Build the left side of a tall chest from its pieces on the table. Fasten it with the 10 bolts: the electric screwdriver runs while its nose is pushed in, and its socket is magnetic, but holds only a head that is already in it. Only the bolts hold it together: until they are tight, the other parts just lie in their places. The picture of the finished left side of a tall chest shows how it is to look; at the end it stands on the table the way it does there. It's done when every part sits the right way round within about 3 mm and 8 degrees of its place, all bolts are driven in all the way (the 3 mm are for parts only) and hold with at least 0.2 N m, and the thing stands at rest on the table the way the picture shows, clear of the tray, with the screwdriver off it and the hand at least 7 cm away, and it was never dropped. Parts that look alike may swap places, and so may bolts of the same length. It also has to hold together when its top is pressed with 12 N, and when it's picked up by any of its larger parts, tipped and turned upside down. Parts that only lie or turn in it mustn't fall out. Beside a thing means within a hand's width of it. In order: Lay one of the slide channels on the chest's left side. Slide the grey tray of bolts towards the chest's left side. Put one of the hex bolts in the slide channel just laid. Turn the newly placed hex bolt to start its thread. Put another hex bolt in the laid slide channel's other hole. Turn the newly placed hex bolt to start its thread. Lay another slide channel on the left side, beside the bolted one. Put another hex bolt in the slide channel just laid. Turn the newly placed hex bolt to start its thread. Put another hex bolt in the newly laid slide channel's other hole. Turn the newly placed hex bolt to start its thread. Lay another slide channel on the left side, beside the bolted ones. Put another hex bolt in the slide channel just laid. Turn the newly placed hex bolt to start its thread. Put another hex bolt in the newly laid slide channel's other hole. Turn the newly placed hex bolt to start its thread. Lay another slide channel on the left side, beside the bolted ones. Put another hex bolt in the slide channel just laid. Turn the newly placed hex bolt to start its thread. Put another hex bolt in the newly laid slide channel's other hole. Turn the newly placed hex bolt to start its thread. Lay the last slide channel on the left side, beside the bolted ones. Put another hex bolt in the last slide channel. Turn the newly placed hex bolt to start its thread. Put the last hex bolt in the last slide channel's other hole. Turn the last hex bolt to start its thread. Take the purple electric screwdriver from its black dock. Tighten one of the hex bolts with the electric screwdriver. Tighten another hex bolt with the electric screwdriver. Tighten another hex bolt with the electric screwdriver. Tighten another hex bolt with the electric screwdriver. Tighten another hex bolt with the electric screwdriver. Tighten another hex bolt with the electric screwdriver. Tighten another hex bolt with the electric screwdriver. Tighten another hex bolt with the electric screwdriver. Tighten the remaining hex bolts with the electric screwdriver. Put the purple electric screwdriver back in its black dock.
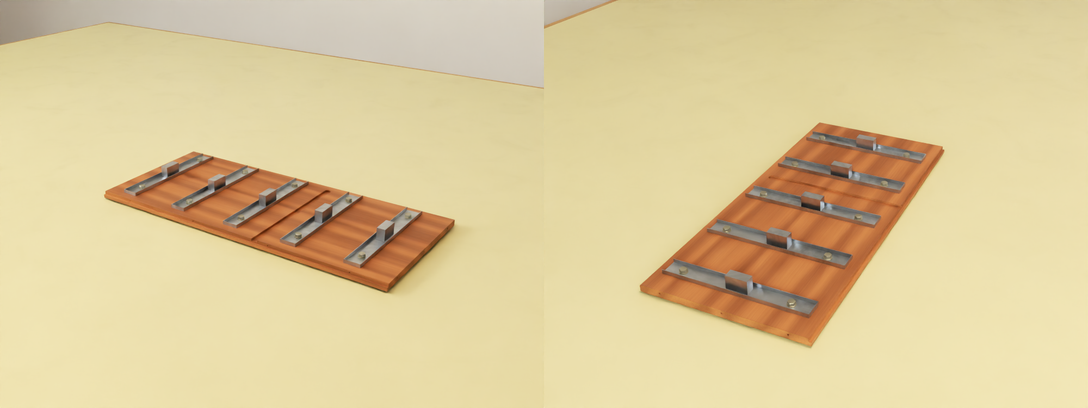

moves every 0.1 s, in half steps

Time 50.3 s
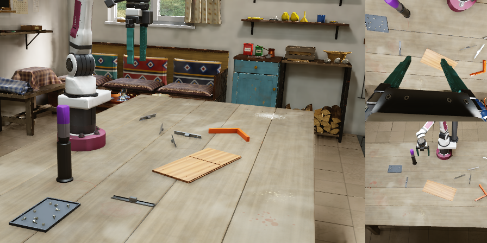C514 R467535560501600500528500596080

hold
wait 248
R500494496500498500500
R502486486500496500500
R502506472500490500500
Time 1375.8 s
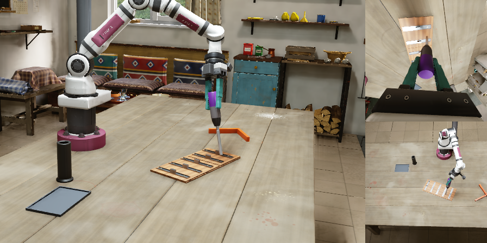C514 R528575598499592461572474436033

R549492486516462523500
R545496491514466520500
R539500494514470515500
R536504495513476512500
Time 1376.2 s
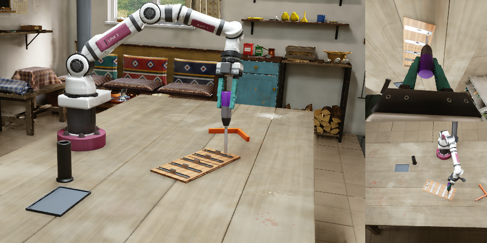C514 R537574595492596472589494454033

R523506497510484506500
R513502500504492503500
hold
hold
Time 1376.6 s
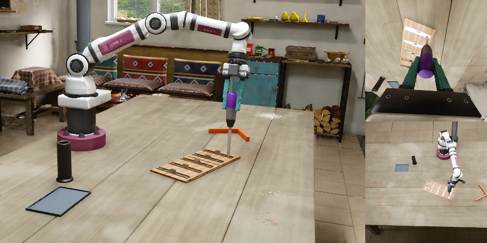C514 R541575595491597476592499461033

hold
hold
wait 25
R498500501
R499506503
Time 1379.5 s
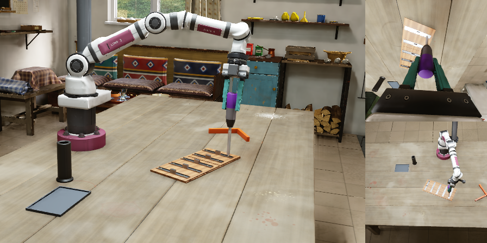C514 R540575595491597475592499461033

R501510502
R501512502
R500512500
R500512500
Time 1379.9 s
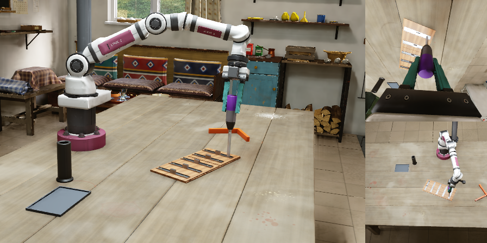C514 R541577596491597475592499461033

hold
R500508500
R500510500
hold
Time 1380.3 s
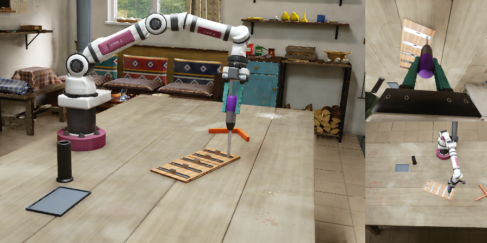C514 R541578596491596475592499461033

hold
R500510500
hold
hold
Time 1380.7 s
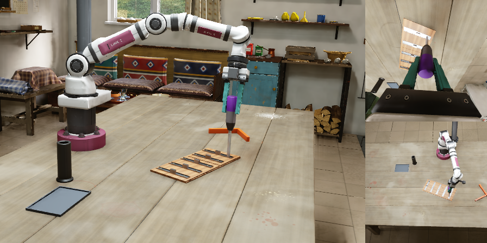C514 R541578596491596475592499461033

R500510500
hold
R500512500
hold
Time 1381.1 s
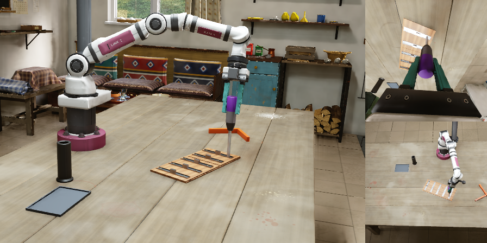C514 R541578596491596475592499461033

hold
R500510500
hold
hold
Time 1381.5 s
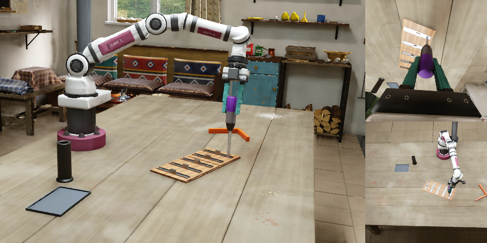C514 R541578596491596475592499461033

R500510500
hold
R500512500
hold
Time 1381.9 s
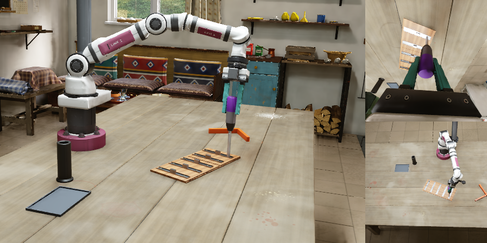C514 R541578596491596475592499461033

hold
R500510500
hold
hold
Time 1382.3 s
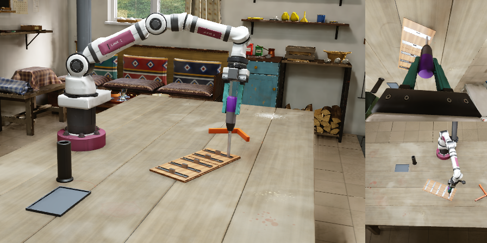C514 R541578596491596475592499461033

hold
R498512501
hold
hold
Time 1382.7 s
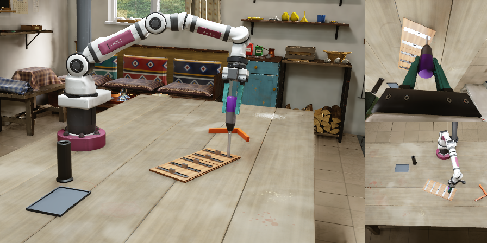C514 R541578596491596475592498461033

R500510500
hold
hold
hold
